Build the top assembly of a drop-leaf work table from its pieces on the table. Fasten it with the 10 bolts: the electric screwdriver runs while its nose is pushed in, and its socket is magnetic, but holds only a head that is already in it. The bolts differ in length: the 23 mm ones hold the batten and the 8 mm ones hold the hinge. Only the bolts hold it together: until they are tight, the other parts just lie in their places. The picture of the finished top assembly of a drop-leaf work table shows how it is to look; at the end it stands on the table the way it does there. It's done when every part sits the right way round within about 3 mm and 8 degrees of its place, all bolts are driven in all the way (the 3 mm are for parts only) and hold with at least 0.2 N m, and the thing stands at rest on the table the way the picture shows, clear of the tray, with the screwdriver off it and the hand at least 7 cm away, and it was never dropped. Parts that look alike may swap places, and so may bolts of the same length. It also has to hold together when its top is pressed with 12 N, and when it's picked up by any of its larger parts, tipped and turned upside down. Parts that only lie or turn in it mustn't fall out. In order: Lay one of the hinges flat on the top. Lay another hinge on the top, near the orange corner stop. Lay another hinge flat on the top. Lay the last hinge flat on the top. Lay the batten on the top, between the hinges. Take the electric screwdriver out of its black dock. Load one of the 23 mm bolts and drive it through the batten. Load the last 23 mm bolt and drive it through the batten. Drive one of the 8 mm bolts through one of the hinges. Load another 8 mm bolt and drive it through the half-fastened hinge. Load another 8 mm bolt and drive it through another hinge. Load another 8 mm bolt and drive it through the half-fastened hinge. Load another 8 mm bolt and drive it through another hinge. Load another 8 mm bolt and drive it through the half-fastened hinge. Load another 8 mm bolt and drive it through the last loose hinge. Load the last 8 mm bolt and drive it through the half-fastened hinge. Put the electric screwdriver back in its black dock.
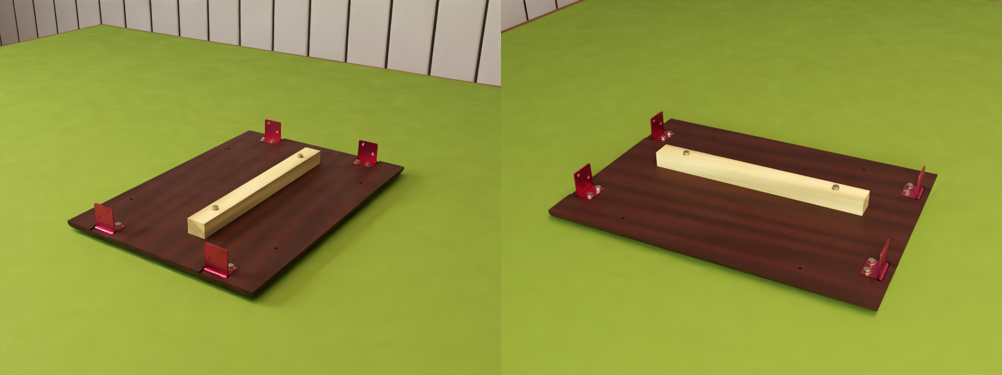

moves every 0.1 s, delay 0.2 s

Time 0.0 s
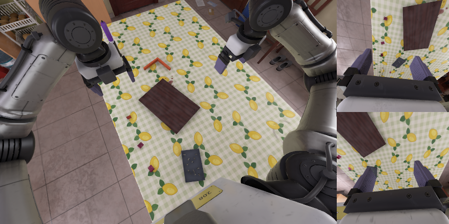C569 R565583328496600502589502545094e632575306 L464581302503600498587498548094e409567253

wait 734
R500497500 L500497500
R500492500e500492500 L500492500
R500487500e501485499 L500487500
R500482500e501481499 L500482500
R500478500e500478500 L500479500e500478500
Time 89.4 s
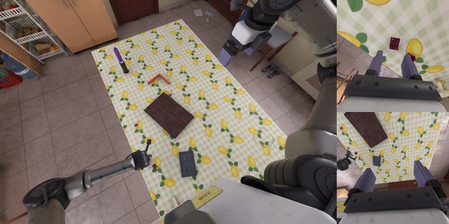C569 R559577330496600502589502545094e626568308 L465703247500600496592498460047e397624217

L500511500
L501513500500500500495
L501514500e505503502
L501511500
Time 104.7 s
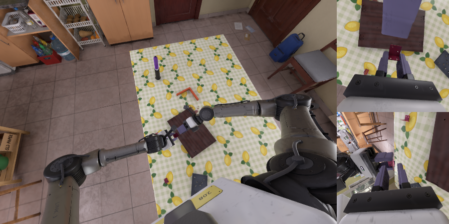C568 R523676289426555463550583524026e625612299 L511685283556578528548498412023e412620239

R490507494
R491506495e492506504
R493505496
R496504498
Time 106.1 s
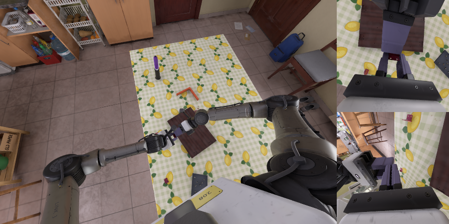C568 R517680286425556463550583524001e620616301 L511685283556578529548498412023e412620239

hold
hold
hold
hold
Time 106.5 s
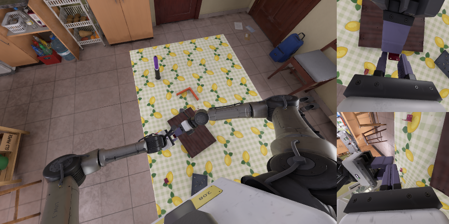C568 R517679286425556463550583524000e620616301 L511685283556578529548498412033e412620239

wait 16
R501499501 L499499500
R503497502 L498496498
R506495504500499499500 L493492496
R509494506501498499500 L488487494500499501500
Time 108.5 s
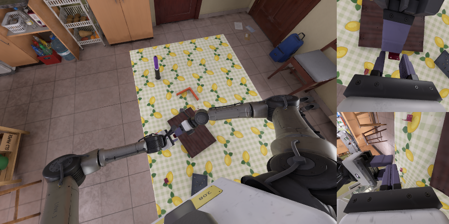C568 R517679286425555463550583524000e620616301 L511684283556578529548498412036e412620239

R509495507502495498500 L478486493499496502500e482488491
R507498508503490495500 L470487493498493503500
R502503509504484492500 L460493492496489506500
R499508509506480491500 L452499492494485508504
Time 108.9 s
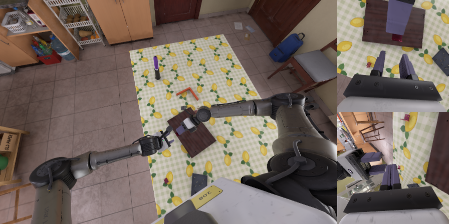C568 R521677289429558460551581529000e622613301 L503679280553579530552498414036e406617237

R498511508508478490500 L447503492492482508500
R497512509509477490500 L445505492491481509500e478490475
R496512510510476491500 L445506492491481509500
R496512511511476491500 L446505493491480508500e482487479
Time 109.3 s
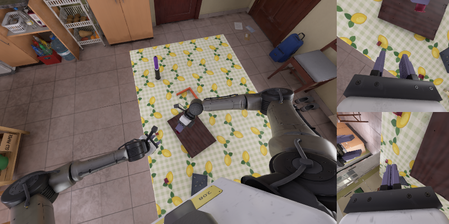C568 R521680294453572449549570552000e614614307 L482679276536588532571497429037e396613226

R496512511512476492500 L446505492490480507500
R495511511513476494500 L445505491489481506500
R495511511513476495500 L445505490489481505500
R495511512513476495500e471498511 L446504490488480505500e486484483
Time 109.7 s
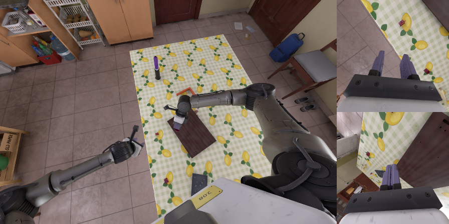C568 R518685300481585450533553578000e599615314 L457681272517595526589497454040e388607216

R495511513513477497500 L447504490488480504500
R495510514514477498500 L447504490488481503500
R496510512514477499500 L451504490488482502500
R494511511513477501500 L457504492490484501500
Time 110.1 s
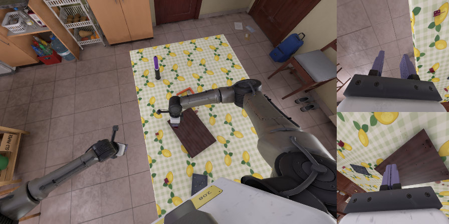C568 R515689306502594465503535594000e587615318 L433683267505599512599497483040e381601207

R495512510513477502500 L467503494492488501500
R496512508513478503500 L478502495495492501500e497494497
R497513505511481503500e492500501 L489501498497495500500
R499515504509484503500 L496501499499498500500
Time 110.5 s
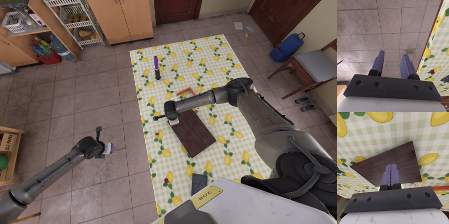C568 R511693311509599487469515594000e580615319 L416684263502600498600498505040e379597201

R500513502506489502500
R501510500503494501500
R500505500502497501500
hold
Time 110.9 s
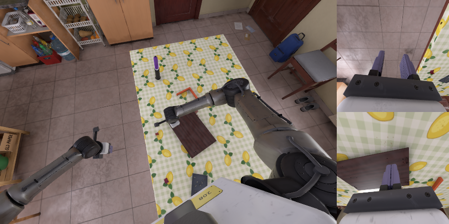C568 R510698312506600500450503586000e577616319 L414685262502600497600498508040e378596201

R500500499
hold
hold
hold
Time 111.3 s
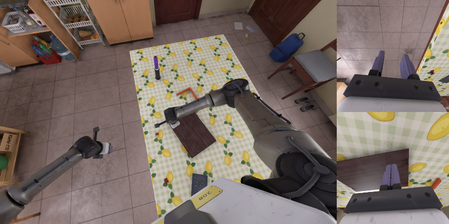C568 R510699312506600502448501585000e577616319 L414685262502600497600498508040e378596201

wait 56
R501500500
R502500500
R503500500
R503500500
R503500500
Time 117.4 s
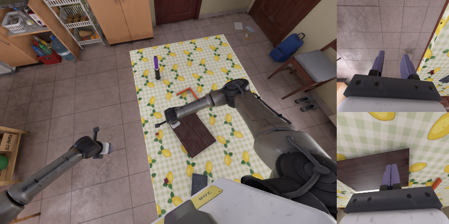C568 R510699312506600502448501586000e578616319 L414685262502600497600498508040e378596201

R503500500
hold
R501500500
hold
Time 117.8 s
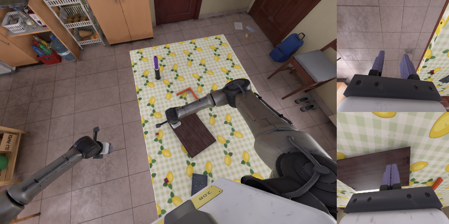C568 R511699312506600502448501586000e579616319 L414685262502600497600498508040e378596201

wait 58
R500497500
R501494500
R501491501
R500491500
R499492500499500501500
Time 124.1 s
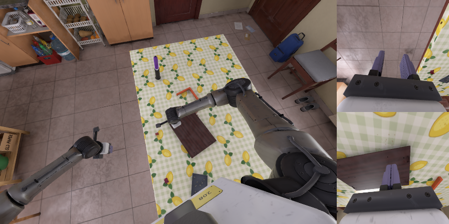C568 R512698312506600502448501586000e579615319 L414685262502600497600498508040e378596201

R499493500
R500496500500500500500
hold
hold
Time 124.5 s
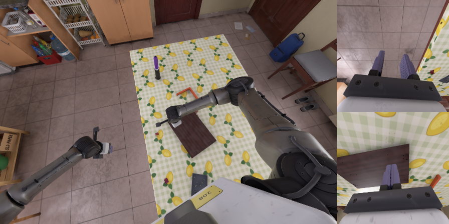C568 R512694312505600501448502585000e581614320 L414685262502600497600498508040e378596201

hold
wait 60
R500499500
R500497500
R500495500
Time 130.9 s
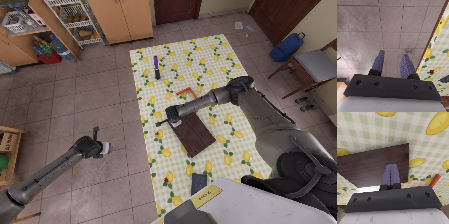C568 R512694312505600501448502586000e581614320 L414685262502600497600498508040e378596201

R500492500
R500491500
R500492500
R500494500
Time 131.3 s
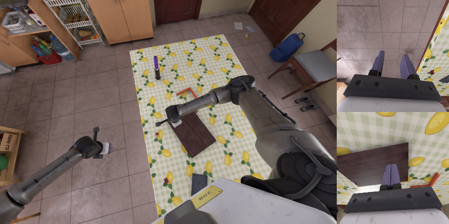C568 R512691312505600501448501586000e581613320 L414685262502600497600498508040e378596201

hold
R500499500
hold
hold
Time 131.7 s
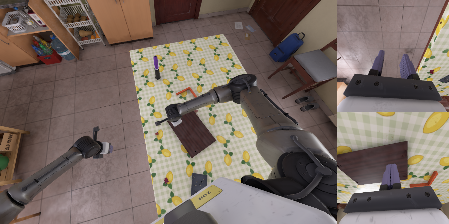C568 R512689312505600501448502586000e582612321 L414685262502600497600498508040e378596201

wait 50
R499501504
R497502509
R494506516
R493511521
R494515520
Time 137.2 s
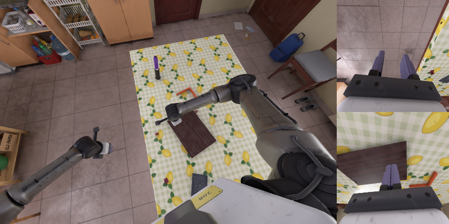C568 R511690314505600501448502586000e581612321 L414685262502600497600498508040e378596201

R495517516
R496515509
R498512503e492503499
R499507501
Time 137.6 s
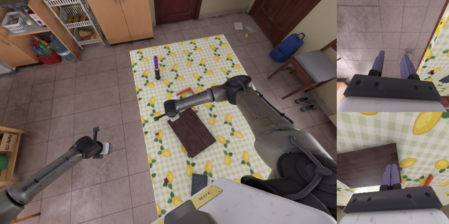C568 R508696322505600501448502586000e577613321 L414685262502600497600498508040e378596201

R500502501
hold
hold
hold
